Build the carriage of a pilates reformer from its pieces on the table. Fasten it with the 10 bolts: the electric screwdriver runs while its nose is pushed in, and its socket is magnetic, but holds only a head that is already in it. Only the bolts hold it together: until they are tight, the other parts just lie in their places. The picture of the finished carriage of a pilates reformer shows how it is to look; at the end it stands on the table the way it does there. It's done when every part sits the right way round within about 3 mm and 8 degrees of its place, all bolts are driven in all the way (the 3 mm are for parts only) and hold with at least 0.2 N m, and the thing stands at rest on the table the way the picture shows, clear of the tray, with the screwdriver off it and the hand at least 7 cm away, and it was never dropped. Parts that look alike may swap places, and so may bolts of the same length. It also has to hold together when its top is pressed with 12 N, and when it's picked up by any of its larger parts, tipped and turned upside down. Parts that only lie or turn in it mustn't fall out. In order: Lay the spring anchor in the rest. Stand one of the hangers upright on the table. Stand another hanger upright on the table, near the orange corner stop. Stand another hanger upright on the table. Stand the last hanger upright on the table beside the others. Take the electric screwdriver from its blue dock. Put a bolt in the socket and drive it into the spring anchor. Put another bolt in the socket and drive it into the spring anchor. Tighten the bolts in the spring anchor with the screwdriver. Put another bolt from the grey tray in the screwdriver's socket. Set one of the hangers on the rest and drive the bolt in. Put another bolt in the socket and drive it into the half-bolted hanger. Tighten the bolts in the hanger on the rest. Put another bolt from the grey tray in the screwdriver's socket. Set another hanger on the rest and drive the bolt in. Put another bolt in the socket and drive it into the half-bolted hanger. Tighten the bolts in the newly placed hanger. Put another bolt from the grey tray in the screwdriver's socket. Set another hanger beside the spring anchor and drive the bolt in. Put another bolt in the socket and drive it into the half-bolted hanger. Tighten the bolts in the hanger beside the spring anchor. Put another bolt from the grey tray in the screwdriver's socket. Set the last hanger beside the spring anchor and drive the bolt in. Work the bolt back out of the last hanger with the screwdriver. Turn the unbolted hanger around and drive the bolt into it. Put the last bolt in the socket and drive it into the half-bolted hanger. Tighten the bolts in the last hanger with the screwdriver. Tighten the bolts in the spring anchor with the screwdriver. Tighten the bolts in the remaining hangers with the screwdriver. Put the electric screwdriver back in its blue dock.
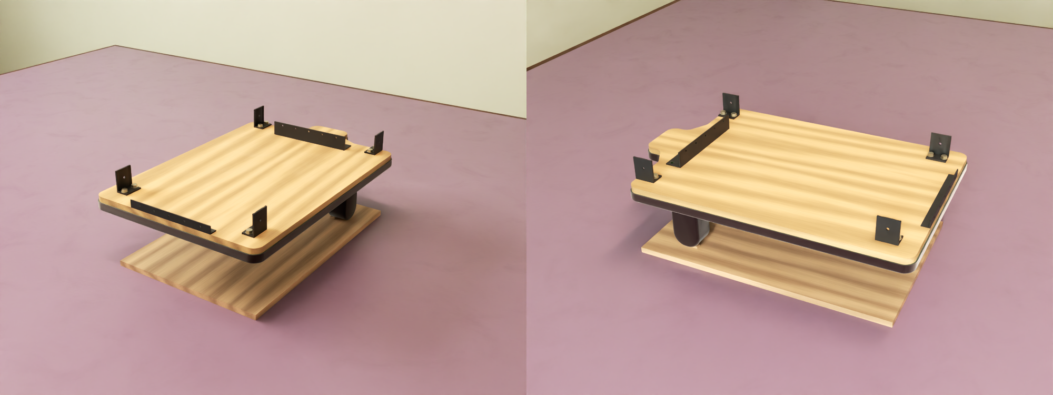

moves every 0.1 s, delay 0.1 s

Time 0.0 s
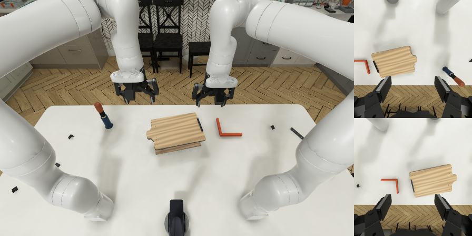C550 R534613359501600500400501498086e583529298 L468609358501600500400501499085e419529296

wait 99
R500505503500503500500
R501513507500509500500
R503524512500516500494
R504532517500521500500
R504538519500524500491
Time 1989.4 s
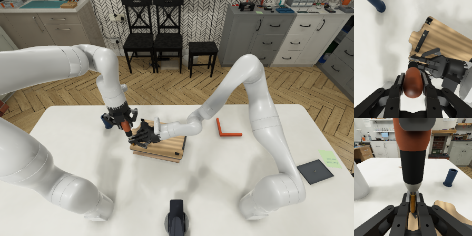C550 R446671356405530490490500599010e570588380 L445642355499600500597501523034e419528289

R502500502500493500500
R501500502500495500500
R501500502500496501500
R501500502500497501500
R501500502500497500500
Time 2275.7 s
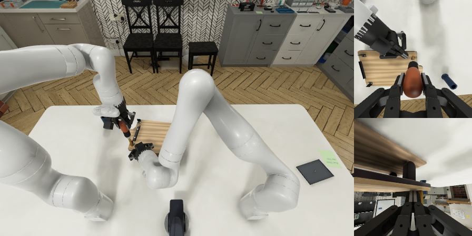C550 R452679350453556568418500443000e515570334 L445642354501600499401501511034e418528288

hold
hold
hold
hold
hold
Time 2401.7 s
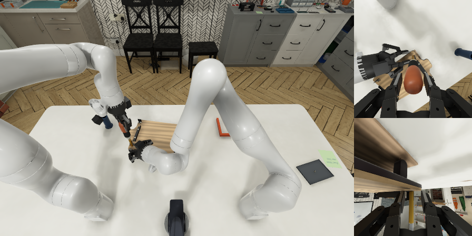C550 R448679348438558552436501423035e525568344 L445641354500600498429501570046e418528289

hold
hold
hold
hold
hold
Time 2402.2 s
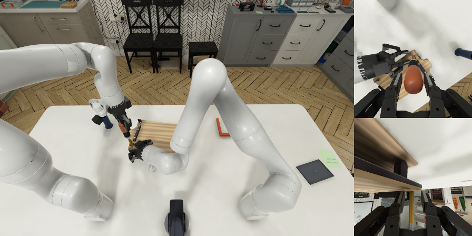C550 R448679348438559552436501423035e525568344 L445641354500600498429501570046e418528289

hold
hold
hold
hold
hold
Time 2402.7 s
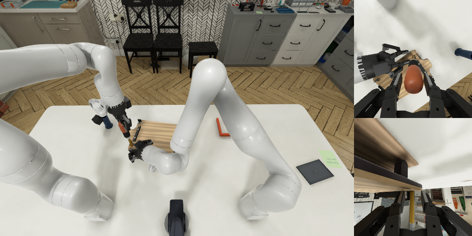C550 R448679348438558552436501423035e525568344 L445641354500600498429501570046e418528289

hold
hold
hold
hold
L500500500500505500504
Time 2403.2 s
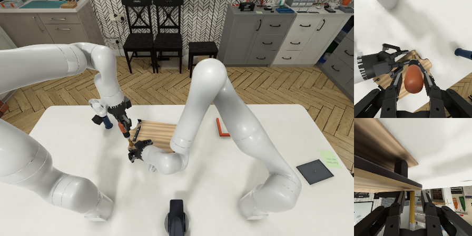C550 R448679348438558552436501423035e525568344 L445641354500600498429501570046e418528289

L499502500500514500500
L499503499500521500500
L499504499500523500500
L499503500500524500500
L499503500500524500500
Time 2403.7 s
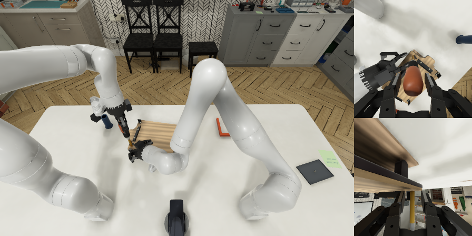C550 R448679348438558552436501423035e525568344 L444642354499600499454501589050e418528289

L499503499500523499500
L499503500500523499500
L499502500500523500500
L500501500500523500500
L500500500500523500500
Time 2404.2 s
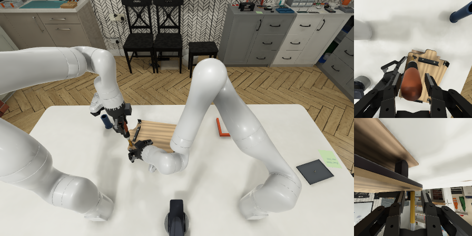C550 R448679348438558552436501423035e525568344 L443644354500600498496502600050e418528289

L500500500500523500500
L500500500500523500500
L500500499500523500500
L500500500500523500500
L500500500500523500500
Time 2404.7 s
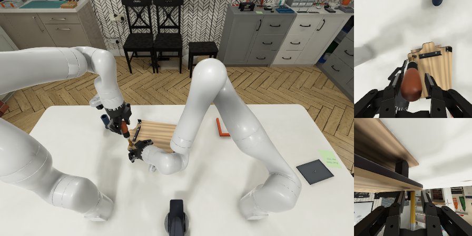C550 R448679348438558552436501423035e525568344 L443644353499600499539502592050e418528290

L500500500500523499500
L500500500500523499500
L500500500501518500500
hold
L500500500500502500500
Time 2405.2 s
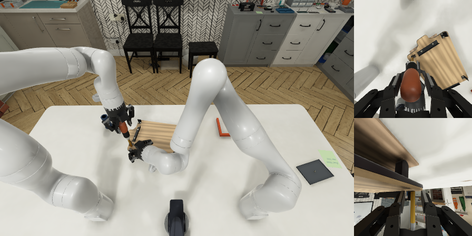C550 R448679348438558552436501423035e525568344 L443644354499600499570501571050e418528289

hold
hold
hold
hold
hold
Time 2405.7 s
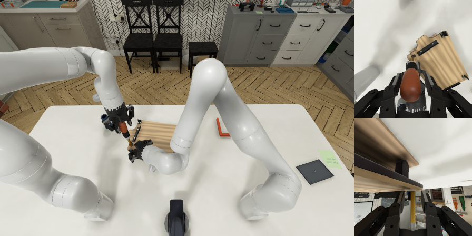C550 R448679348438558552436501423035e525568344 L443644354499600499570501571050e418528289

hold
hold
hold
hold
hold
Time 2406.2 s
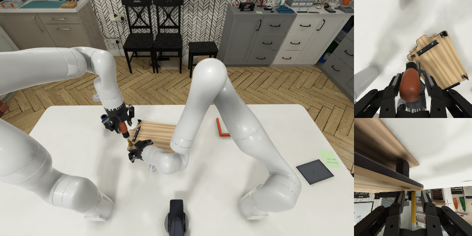C550 R448679348438559552436501423035e525568344 L443644354499600499570501571050e418528289

hold
hold
hold
hold
hold
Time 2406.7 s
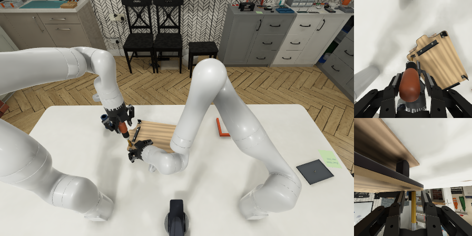C550 R448679348438558552436501423035e525568344 L443644354499600499570501571050e418528289

hold
L499500499
L497499498
L497499498501500500500
hold
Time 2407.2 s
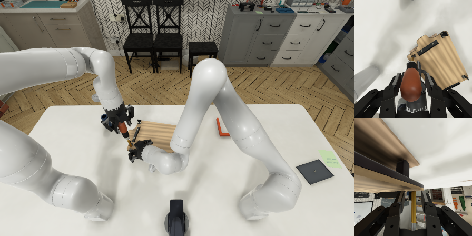C550 R448679348438558552436501423035e525568344 L442644353499600499570501571050e418528289

hold
L500500500500500500460
L500500500500500500460
L500500500500500500460
L501500501500500500466
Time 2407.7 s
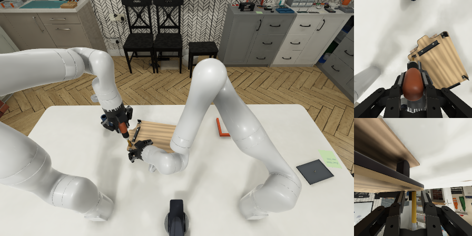C550 R448679348438558552436501423035e525568344 L442643353499600500570501571034e418528287

hold
hold
hold
hold
hold
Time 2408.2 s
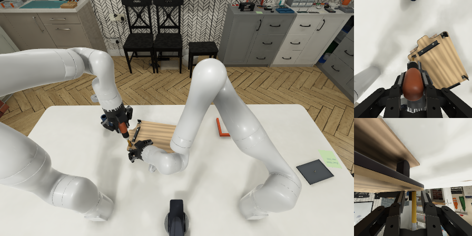C550 R448679348438558552436501423035e525568344 L442643353499600500570501571034e418528287

hold
hold
hold
hold
hold
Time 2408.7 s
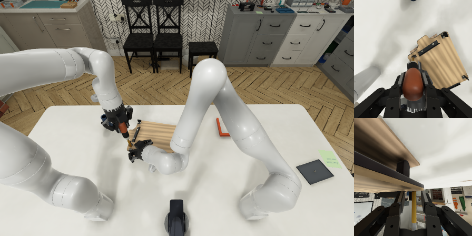C550 R448679348438558552436501423035e525568344 L442643353499600500570501571034e418528287

hold
hold
hold
hold
hold
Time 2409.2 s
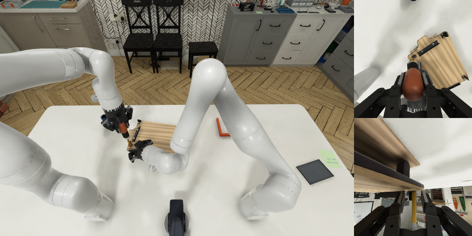C550 R448679348438558552436501423035e525568344 L442643353499600500570501571034e418528287

hold
hold
hold
hold
hold
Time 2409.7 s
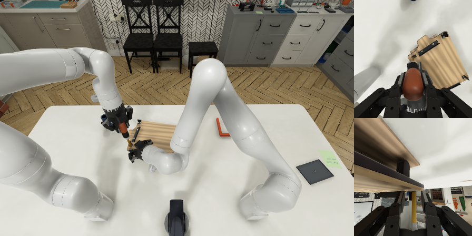C550 R448679348438558552436501423035e525568344 L442643353499600500570501571034e418528288

hold
hold
hold
hold
hold
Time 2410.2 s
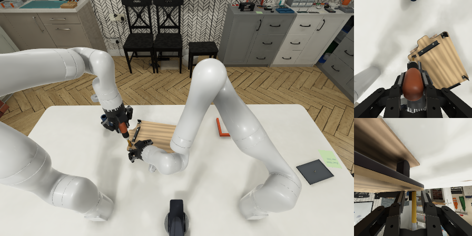C550 R448679348438558552436501423035e525568344 L442643353499600500570501571034e418528287

hold
hold
hold
hold
hold
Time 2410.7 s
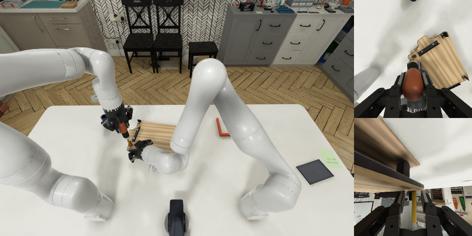C550 R448679348438558552436501423035e525568344 L442643353499600500570501571034e418528287

hold
hold
hold
hold
hold
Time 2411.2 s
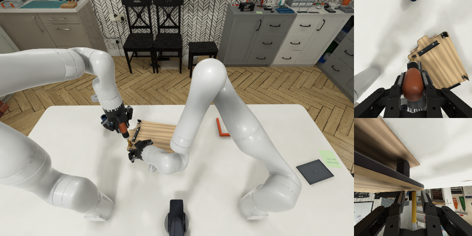C550 R448679348438558552436501423035e525568344 L442643353499600500570501571034e418528287

hold
hold
hold
hold
hold
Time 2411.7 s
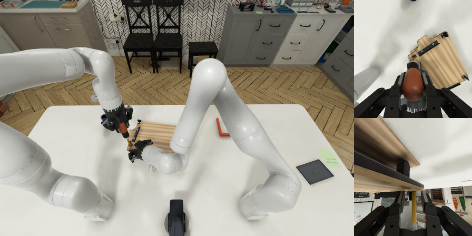C550 R448679348438558552436501423035e525568344 L442643353499600500570501571034e418528287

hold
hold
hold
hold
hold
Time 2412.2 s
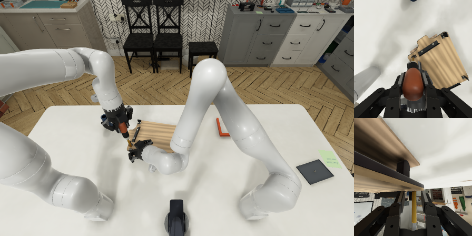C550 R448679348438558552436501423035e525568344 L442643353499600500570501571034e418528287

hold
hold
hold
hold
hold
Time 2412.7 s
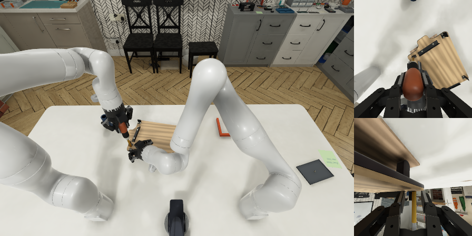C550 R448679349438558552436501423035e525568344 L442643353499600500570501571034e418528287

hold
hold
hold
hold
hold
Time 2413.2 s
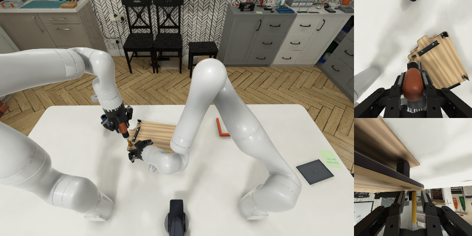C550 R448679349438558552436501423035e525568344 L442643353499600500570501571034e418528287

hold
hold
hold
hold
hold
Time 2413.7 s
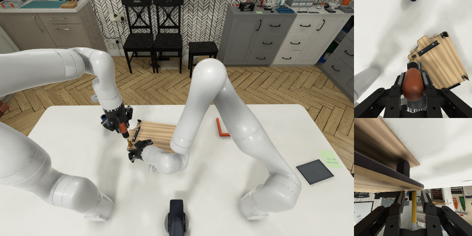C550 R448679349438558552436501423035e525568344 L442643353499600500570501571034e418528287

hold
hold
hold
hold
hold
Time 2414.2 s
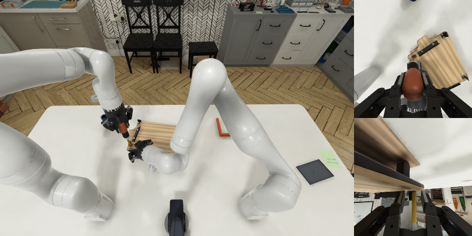C550 R448679349438558552436501423035e525568344 L442643353499600500570501571034e418528287

hold
hold
hold
hold
hold
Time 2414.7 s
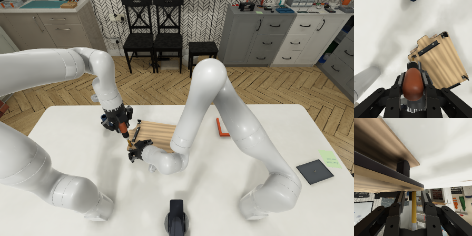C550 R448679349438558552436501423035e525568344 L442643353499600500570501571034e418528287

hold
hold
hold
hold
hold
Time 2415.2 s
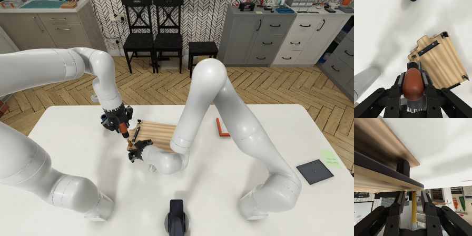C550 R448679349438558552436501423035e525568344 L442643353499600500570501571034e418528287

hold
hold
hold
hold
hold
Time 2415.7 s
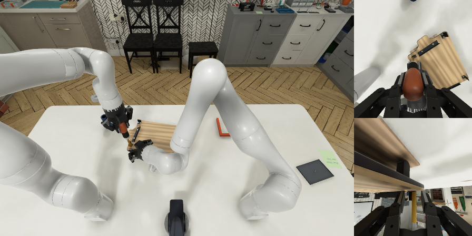C550 R448679349438558552436501423035e525568344 L442643353499600500570501571034e418528287

hold
hold
hold
hold
hold
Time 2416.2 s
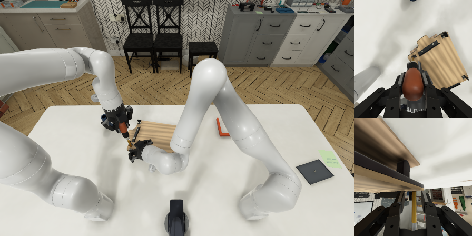C550 R448679349438558552436501423035e525568344 L442643353499600500570501571034e418528287

hold
hold
hold
hold
hold
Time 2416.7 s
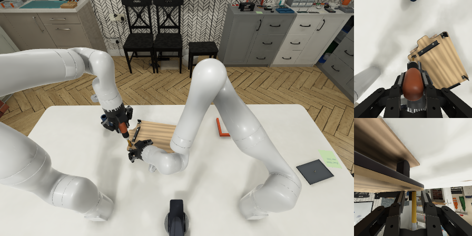C550 R448679349438558552436501423035e525568344 L442643353499600500570501571034e418528287

hold
hold
hold
hold
hold
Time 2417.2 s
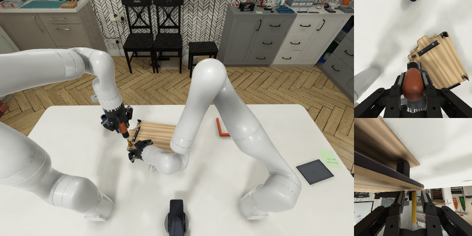C550 R448679349438558552436501423035e525568344 L442643353499600500570501571034e418528287

hold
hold
hold
hold
hold
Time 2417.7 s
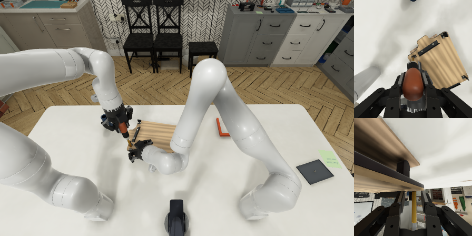C550 R448679349438558552436501423035e525568344 L442643353499600500570501571034e418528287

hold
hold
hold
hold
hold
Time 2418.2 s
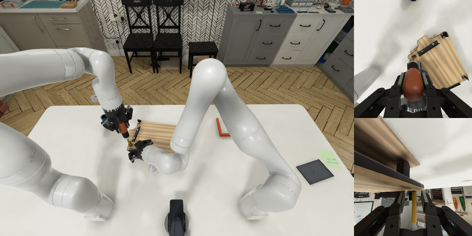C550 R448679349438558552436501423035e525568344 L442643353499600500570501571034e418528287

hold
hold
hold
hold
hold
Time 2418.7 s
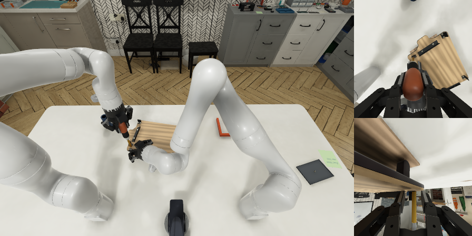C550 R448679349438558552436501423035e525568344 L442643353499600500570501571034e418528287

hold
hold
hold
hold
hold
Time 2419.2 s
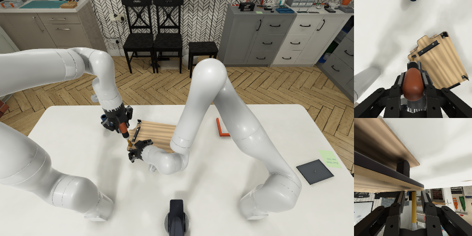C550 R448679349438558552436501423035e525568344 L442643353499600500570501571034e418528287

hold
hold
hold
hold
R500500500
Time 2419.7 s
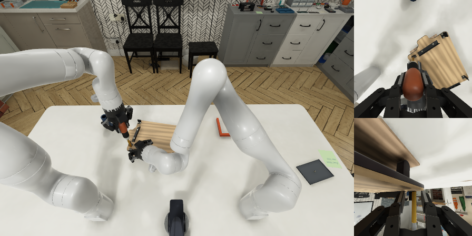C550 R448679349438558552436501423035e525568344 L442643353499600500570501571034e418528287

R500499500
hold
R499499500
hold
hold
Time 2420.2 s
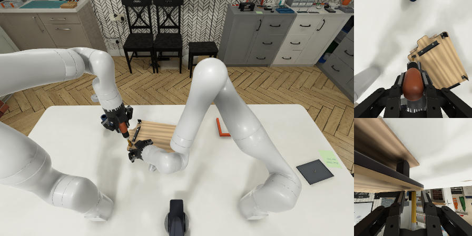C550 R448679349438559552436501423035e525568344 L442643353499600500570501571034e418528287

hold
hold
R500499500
R499499500
R498500499
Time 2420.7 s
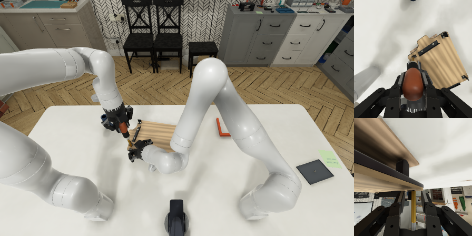C550 R448679349438559552436501423035e525568344 L442644353499600500570501571034e418528288

R496500498
R496501498
R497500499
R499501500
hold
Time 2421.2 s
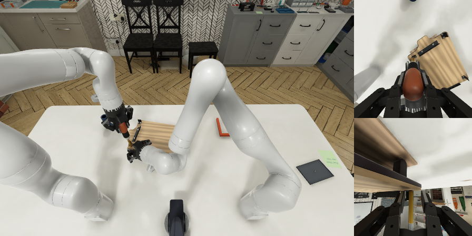C550 R447679348438559552436501423035e524568343 L442643353498600500570501571034e418528287

hold
hold
hold
hold
L500500500
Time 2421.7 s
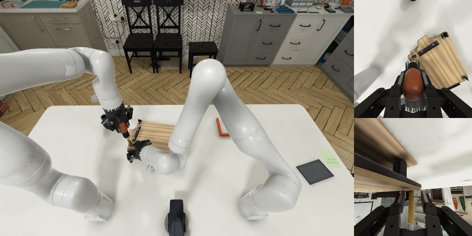C550 R447679348438559552436501423035e524568343 L442644353499600500570501571034e418528288

hold
L500500500
R500501500
hold
hold
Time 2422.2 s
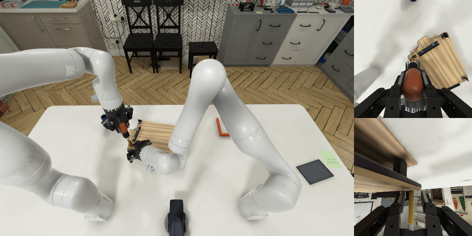C550 R447679348438558552436501423035e524568343 L442643353498600500570501571033e418528287

hold
hold
hold
hold
hold
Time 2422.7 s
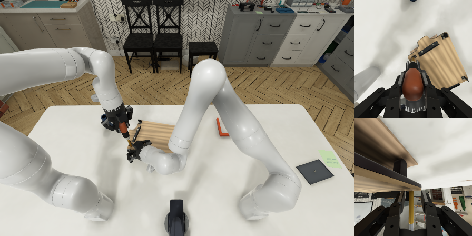C550 R447679348438558552436501423035e524568343 L442643353498600500570501571034e418528287

hold
hold
hold
R501502500
hold
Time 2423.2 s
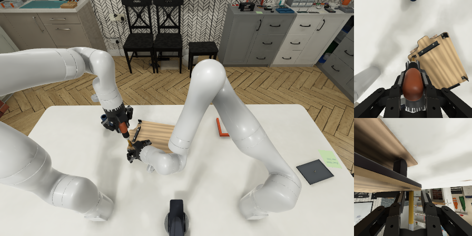C550 R447679348438558552436501423035e524568343 L442643353498600500570501571034e418528288

hold
hold
R500502500
hold
hold
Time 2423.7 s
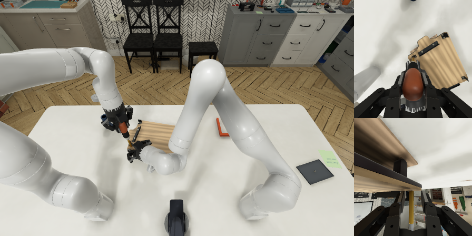C550 R447679348438558552436501423035e524568343 L442643353499600500570501571034e418528288

hold
hold
hold
hold
hold
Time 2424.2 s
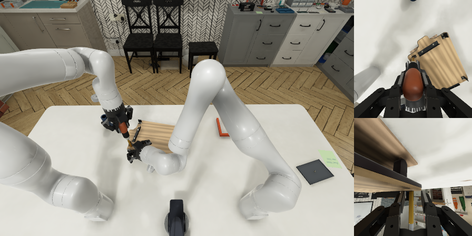C550 R447679348438558552436501423035e524568343 L442643353499600500570501571034e418528287

hold
hold
hold
hold
hold
